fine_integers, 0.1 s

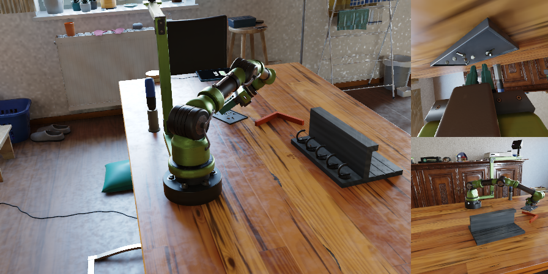R 214 485 796, -80 14 -59, -17 -99 0, 13. Camera -171 -1057 1447, 18 88 -44, 97 -22 -4
21411,48507,79555,-27229,2298,13859,1300

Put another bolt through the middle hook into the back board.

23014,48462,80192,-27394,2800,13237,1600
